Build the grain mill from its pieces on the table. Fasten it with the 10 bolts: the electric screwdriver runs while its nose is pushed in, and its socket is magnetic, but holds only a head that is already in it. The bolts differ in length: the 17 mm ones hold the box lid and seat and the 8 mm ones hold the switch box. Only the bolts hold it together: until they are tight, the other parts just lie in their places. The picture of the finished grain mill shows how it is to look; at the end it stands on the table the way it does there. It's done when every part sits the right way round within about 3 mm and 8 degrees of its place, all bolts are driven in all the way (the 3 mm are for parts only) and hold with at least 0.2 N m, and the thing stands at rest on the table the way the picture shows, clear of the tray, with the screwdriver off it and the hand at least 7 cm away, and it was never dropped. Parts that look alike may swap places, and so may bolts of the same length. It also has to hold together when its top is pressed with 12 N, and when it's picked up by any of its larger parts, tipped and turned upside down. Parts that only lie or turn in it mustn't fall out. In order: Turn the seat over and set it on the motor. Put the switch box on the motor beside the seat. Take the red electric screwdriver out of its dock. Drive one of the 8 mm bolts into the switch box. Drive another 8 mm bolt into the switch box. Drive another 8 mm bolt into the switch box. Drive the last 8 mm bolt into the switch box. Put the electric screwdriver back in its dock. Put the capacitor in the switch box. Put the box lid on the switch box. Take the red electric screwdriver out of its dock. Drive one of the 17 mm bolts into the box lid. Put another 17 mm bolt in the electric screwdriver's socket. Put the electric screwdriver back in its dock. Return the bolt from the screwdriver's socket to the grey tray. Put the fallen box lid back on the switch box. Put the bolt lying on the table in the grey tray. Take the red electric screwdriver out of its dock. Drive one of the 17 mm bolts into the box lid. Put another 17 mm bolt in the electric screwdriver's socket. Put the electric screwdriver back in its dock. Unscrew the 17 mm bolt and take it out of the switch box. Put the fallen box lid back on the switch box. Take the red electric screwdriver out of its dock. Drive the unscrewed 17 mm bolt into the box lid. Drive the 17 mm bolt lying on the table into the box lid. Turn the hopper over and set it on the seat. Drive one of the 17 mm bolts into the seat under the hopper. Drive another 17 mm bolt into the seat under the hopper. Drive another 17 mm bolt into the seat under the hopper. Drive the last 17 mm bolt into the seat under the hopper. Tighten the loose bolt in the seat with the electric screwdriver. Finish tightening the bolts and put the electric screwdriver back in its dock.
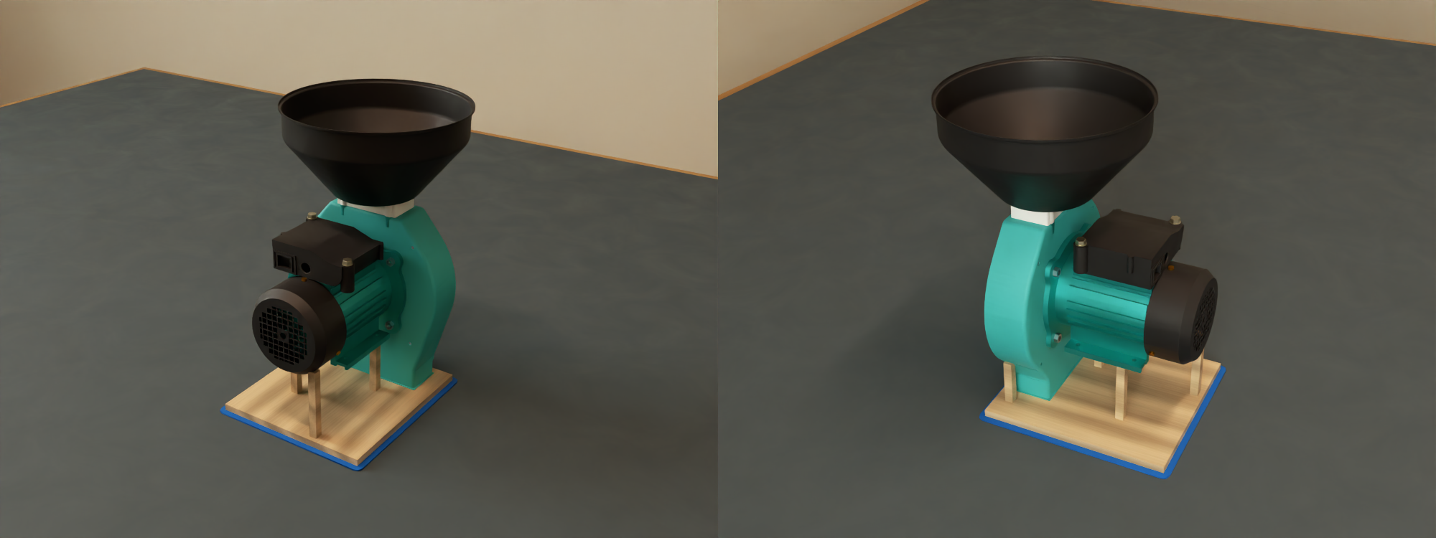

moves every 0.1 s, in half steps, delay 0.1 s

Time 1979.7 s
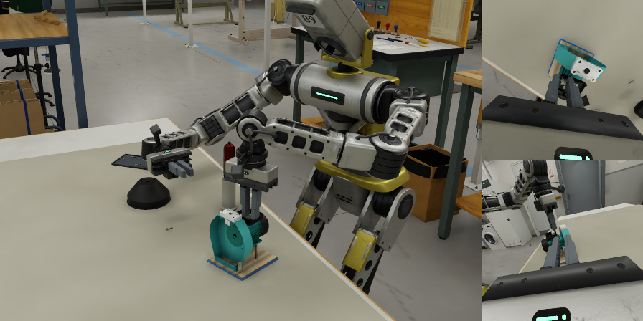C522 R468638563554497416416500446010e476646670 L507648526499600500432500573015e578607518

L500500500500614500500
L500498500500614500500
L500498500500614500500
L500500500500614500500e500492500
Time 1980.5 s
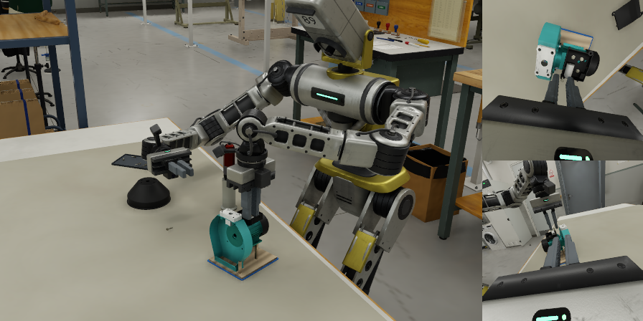C522 R468638563554497416416500446010e475646670 L507648526500600500577500564015e578605518

L502500500500614500500e502492500
Re500498500 L500500500500614500500
L500500500500612500500e500494500
Re498506502 L500502500500612500500
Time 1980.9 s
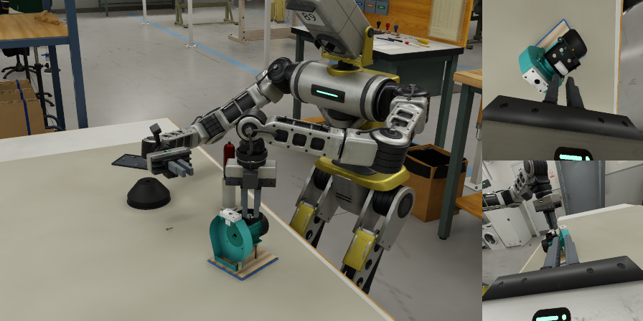C522 R468638563554497416416500446010e476646670 L507648526500600500596500471015e578604518

L500496500500614502500e502490498
L500500500500614500500
L500498500500584500500
L500500500500536500495
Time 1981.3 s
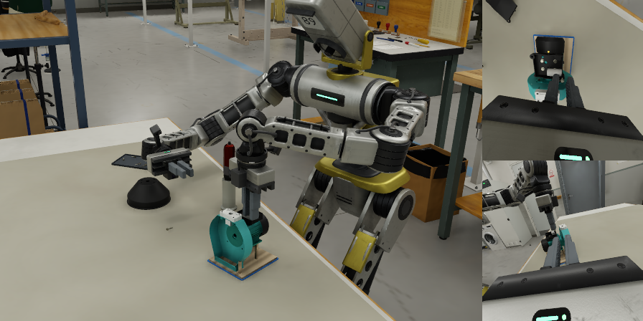C522 R468638563554497416416500446010e475647670 L507648525500600500543500409015e578603518

hold
L500500500500500500497
hold
L500500500500500500497
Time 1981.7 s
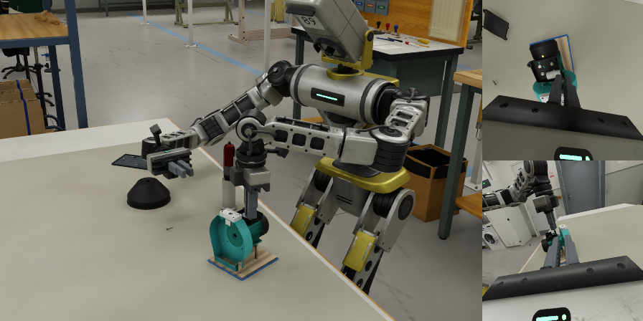C522 R468638563554497416416500446010e475647670 L507648525500600500535500406006e578603518

hold
hold
L500500500500500500505
hold
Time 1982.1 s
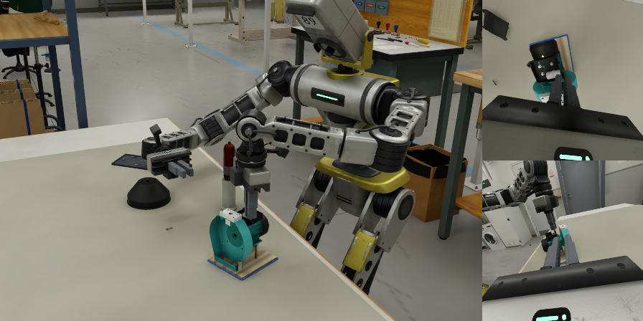C522 R468638563554497416416500446010e475647670 L507648525500600500535500406006e578603518

hold
hold
hold
hold
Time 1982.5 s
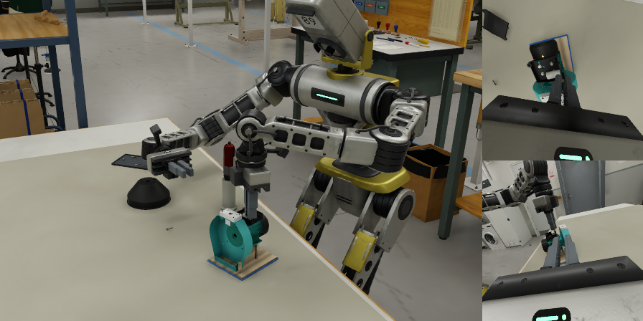C522 R468638563554497416416500446010e475647670 L507648525500600500534500406006e578603518

hold
hold
hold
hold
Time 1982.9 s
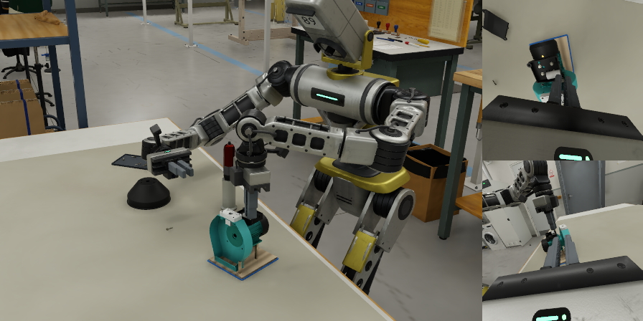C522 R468638563554497416416500446010e475647670 L507648525500600500534500406006e578603518

hold
hold
hold
hold
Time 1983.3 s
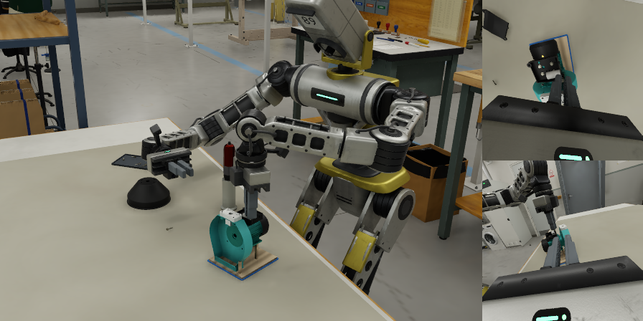C522 R468638563554497416416500446010e475647670 L507648525500600500534500406006e578603518

L500500500500496500500
L500500500500468500500
L500500500500432500500
L500498500500414500500
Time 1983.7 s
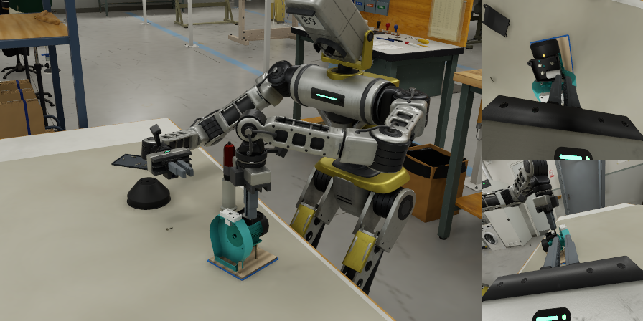C522 R468638563554497416416500446010e475647670 L507648525500600500544500410006e578603518

L500498500500410500500e500496500
L500498500500410500500
L500498500500410500500
L500498500500410500500
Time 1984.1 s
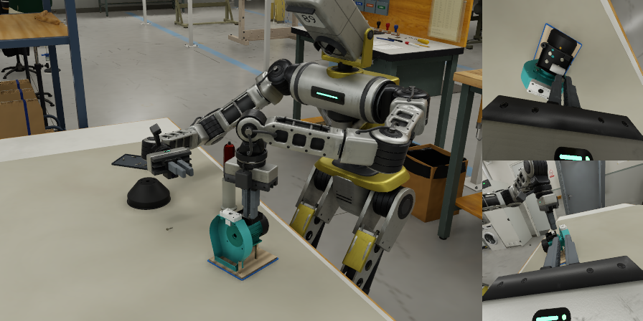C522 R468637563554497416416500446010e476646670 L507648526500600500591500458006e578603518

L500498500500410500500
L500498500500410500500e500496500
Re498502500 L500498500500408498500
L500498500500408500500
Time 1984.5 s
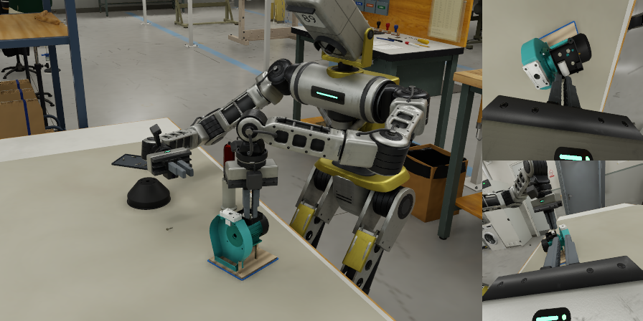C522 R468637563554497416416500446010e476646670 L507648526500600500594500534006e578604518

L500498500500410500500e502500500
L500498500500410500500
L500498500500410500500
L500498500500410500500
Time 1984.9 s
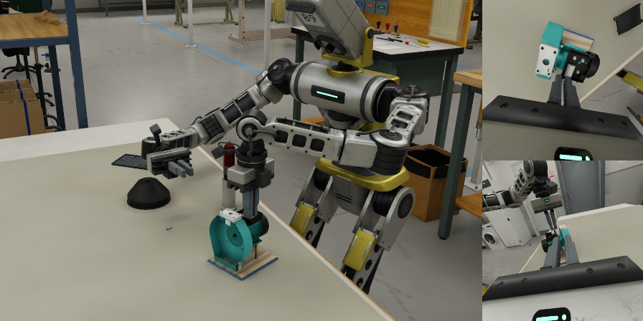C522 R468638563554497416416500446010e476645670 L507648526500600500550500587006e578605518

L500498500500410500500
L500498500500410500500e500498500
Re498508500 L500498500500410500500
L500498500500408500500e500500500
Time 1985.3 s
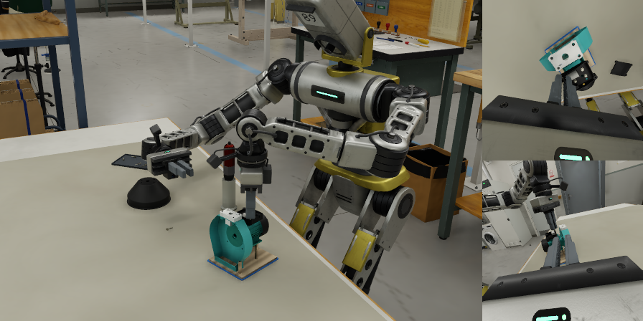C522 R468638563554497416416500446010e476646670 L507648525500600500483500599006e578606518

L500498500500408500500
L502498500500410500500
L502498502500410500500
L500498502500410500500e500500500
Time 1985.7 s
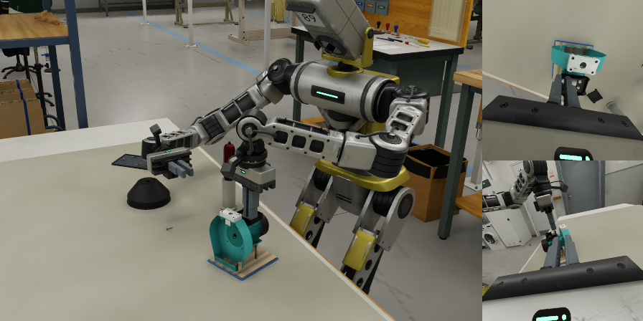C522 R468638563554497416416500446010e476646670 L507648525500600500423500564006e578607519

L500498502500410500500
L500498500502410500500
L500498500502410500500
L500498500500410500500
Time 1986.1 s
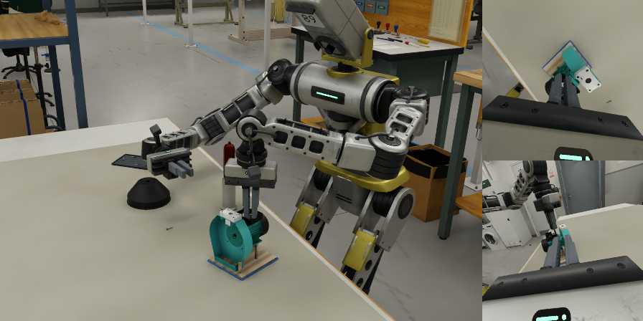C522 R468638563554497416416500446010e476646670 L507648525500600500400500500006e577608519

L500498500498408500500e500500500
L500498500498408500500
L500498500500412500500
L500498500500442500500
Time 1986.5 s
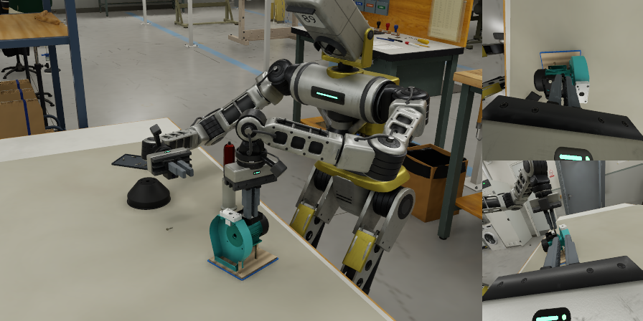C522 R468638563554497416416500446010e476646670 L507648526501600499423500436006e577609519

L500498500500478502500
L500496500
L500494500500500500500
hold
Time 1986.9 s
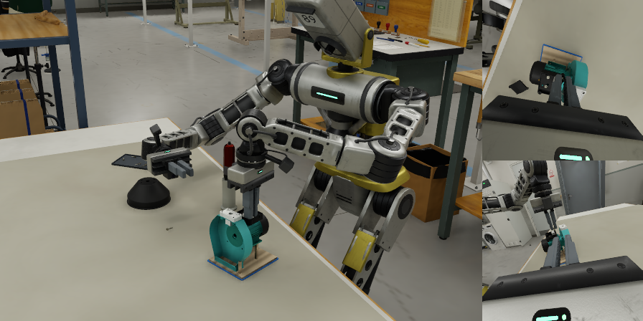C522 R468638563554497416416500446010e476646670 L507648525500600500436500423006e577609519

hold
hold
hold
hold
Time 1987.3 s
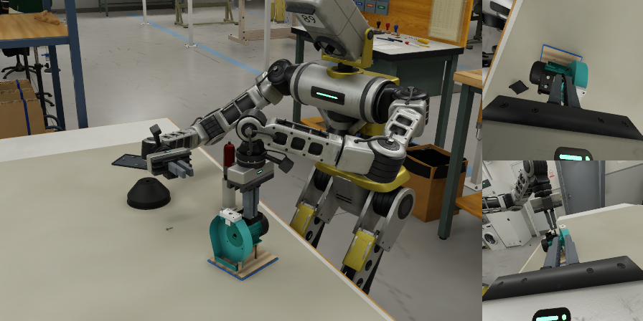C522 R468638563554497416416500446010e476646670 L507648525500600500436500423006e577609519

hold
hold
hold
hold
